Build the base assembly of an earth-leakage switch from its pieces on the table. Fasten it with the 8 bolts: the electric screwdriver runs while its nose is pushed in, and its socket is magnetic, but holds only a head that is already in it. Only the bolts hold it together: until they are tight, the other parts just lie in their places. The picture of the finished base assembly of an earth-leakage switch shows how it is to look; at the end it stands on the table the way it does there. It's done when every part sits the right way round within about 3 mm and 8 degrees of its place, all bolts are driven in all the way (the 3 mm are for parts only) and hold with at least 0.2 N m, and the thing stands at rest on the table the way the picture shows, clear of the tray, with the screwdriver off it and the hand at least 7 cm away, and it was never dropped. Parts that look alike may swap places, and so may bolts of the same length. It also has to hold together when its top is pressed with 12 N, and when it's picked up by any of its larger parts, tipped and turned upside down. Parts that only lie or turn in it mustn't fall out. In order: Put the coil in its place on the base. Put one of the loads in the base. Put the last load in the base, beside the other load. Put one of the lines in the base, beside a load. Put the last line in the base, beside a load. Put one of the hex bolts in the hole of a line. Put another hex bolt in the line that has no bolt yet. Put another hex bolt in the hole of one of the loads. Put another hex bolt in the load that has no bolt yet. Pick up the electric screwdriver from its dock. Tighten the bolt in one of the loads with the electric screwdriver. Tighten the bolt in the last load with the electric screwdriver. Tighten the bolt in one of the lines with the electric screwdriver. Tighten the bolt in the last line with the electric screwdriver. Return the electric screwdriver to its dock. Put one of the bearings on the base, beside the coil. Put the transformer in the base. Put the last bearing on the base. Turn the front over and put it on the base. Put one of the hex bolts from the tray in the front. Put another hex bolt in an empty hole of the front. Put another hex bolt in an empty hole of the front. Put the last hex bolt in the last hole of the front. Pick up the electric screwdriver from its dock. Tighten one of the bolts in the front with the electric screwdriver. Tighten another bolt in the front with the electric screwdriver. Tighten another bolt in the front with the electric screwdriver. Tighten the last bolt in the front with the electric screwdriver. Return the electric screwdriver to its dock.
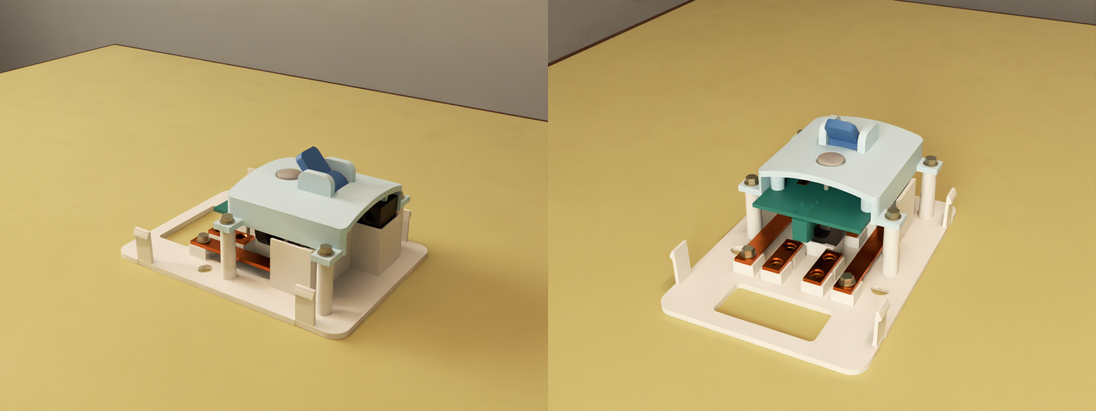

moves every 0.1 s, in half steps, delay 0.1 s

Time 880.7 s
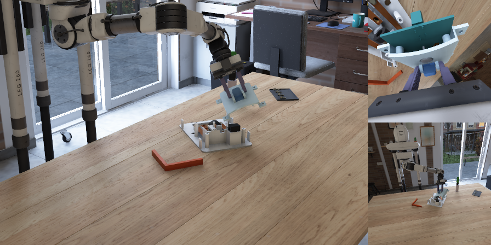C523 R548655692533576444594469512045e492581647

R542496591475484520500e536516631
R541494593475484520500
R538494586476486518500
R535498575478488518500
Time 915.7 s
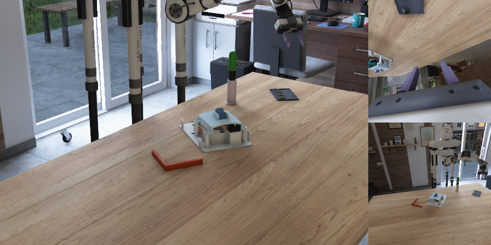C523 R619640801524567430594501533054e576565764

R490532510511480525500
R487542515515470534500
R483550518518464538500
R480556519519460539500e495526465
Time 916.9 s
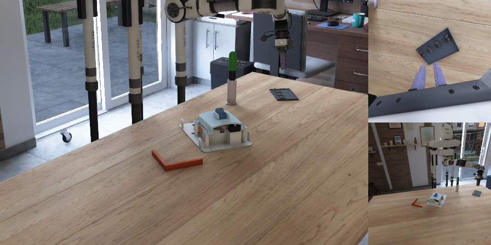C523 R608671812507598481520517596020e572587742

R483544518524458514500
R488542514518468508500
R492544509513478505500
R495540504508488502500
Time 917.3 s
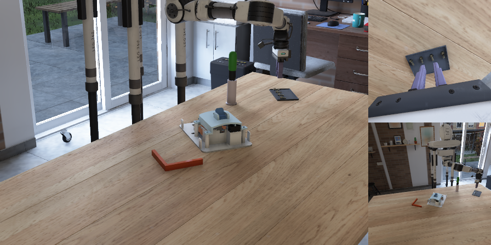C523 R605681816501600498491502600020e569596738

R499528502
R500516500500498500500
Re502496504
hold
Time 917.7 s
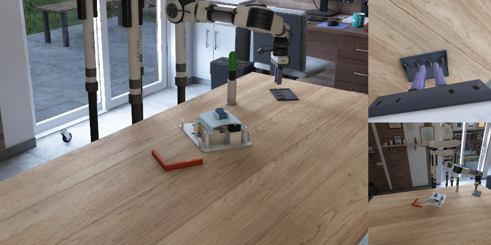C523 R604686816500600500487500599020e569599738

hold
hold
hold
hold
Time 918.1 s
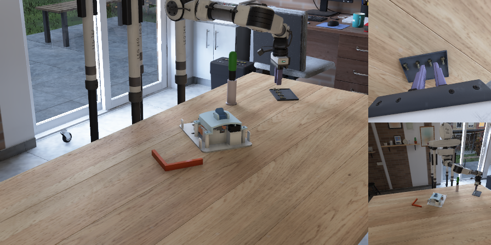C523 R604686816500600500487500599020e569598738

hold
hold
R500496500
hold
hold
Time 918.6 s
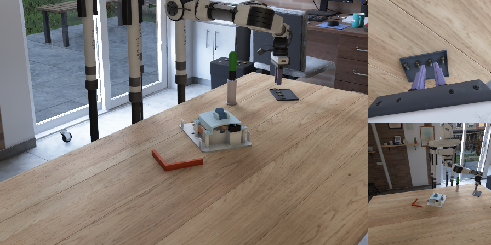C523 R604686816500600500487500599020e569598738

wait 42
R500506500
R500514500
R502524501
R502532501500498500500
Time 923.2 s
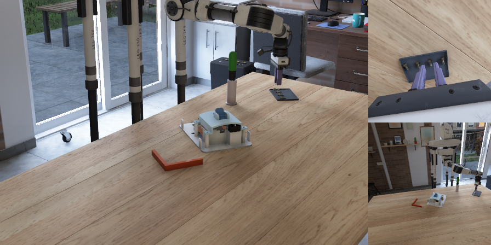C523 R604688816500600500487500599020e570600738

R503534499
R503530499
R500524500
R499516502
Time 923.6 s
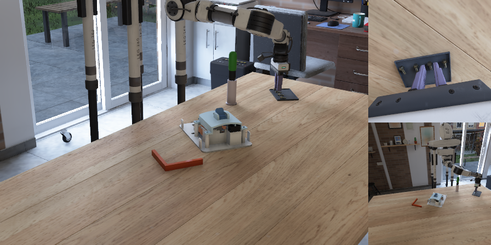C523 R605695816500600500486500599020e570604739

R500510500
R500508500
R500506500
R500504500
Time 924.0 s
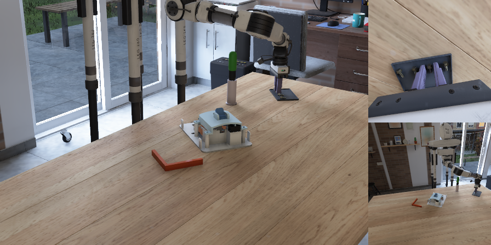C523 R605697816500600500486500599020e570605740

hold
R500500500500500500480
hold
hold
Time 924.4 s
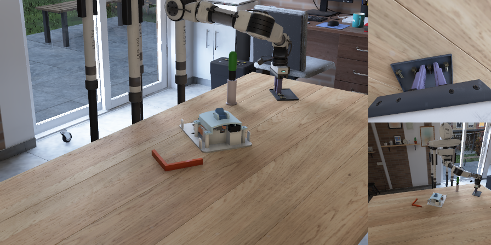C523 R605697816500600500486500599020e570605740

hold
hold
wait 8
R500496500
R500486500e501486498
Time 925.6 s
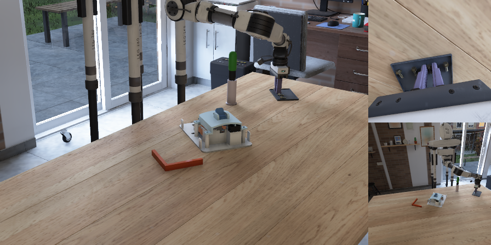C523 R605697816500600500486500599013e570605740

R500478500
R500472500500502500500
R501476498500508500500
R503488499500518500500
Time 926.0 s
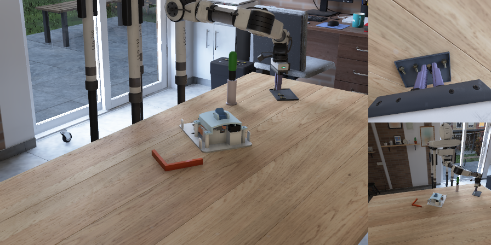C523 R605692816500600500487500599013e570602739

R507496500500530500500
R510498499500544500500e501502503
R510498499500554500500
R512500500500560500500
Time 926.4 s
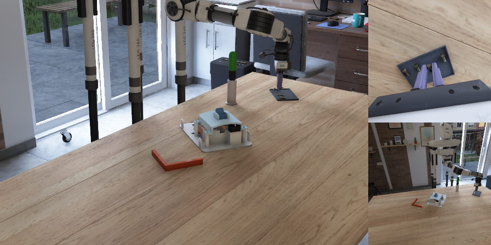C523 R606691816500600500519500598013e570603739

R512502500500560500500
R513500498500554500500e501506503
R510500499500546500500
R507502500500536500500
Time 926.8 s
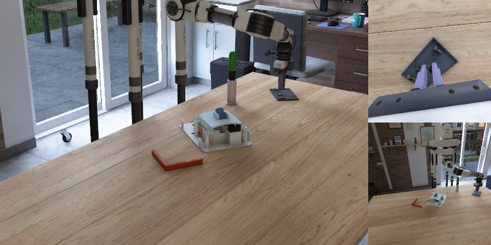C523 R609691816500600500556500583013e570605739

R504508500500526500500
R503518499500514500500
R503524499
R500520500
